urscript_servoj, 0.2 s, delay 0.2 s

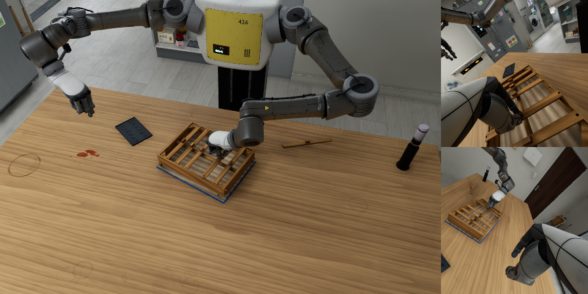R joints 49 78 -24 102 113 -80 -34, 597 -379 1053, 1 1 -100, 35 94 1, 10, tips 15 32 134, 16 70 135, 7 47 80, -11 44 71. L joints 71 54 -76 117 108 -47 -39, 504 45 859, -6 -8 -100, 26 96 -9, 0, tips 17 -40 134, 18 -57 136, 7 -48 67, -11 -46 60. Torso joints 668. Base. Camera 1333 276 1816, -66 -18 -73, -26 97 -1
servoj([0.8536, 1.3661, -0.4267, 1.7838, 1.9741, -1.4041, -0.5870]) # right
rq_move(229) # right
set_thumb([0.015, 0.032, 0.134]) # right
set_index([0.016, 0.070, 0.135]) # right
set_middle([0.007, 0.047, 0.080]) # right
set_ring([-0.011, 0.044, 0.071]) # right
servoj([1.2361, 0.9346, -1.3299, 2.0435, 1.8814, -0.8214, -0.6797]) # left
rq_move(255) # left
set_thumb([0.017, -0.040, 0.134]) # left
set_index([0.018, -0.057, 0.136]) # left
set_middle([0.007, -0.048, 0.067]) # left
set_ring([-0.011, -0.046, 0.060]) # left
set_torso([0.668])
set_base([0.000, 0.000, 0.0000])

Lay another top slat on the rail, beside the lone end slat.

servoj([0.8497, 1.3659, -0.4264, 1.7848, 1.9739, -1.4010, -0.5893]) # right
rq_move(230) # right
servoj([1.2340, 0.9209, -1.3457, 2.0163, 1.8999, -0.8145, -0.7003]) # left
rq_move(254) # left
set_thumb([0.018, -0.068, 0.122]) # left
set_index([0.024, -0.029, 0.121]) # left
set_torso([0.669])
set_base([0.000, 0.000, 0.0001])
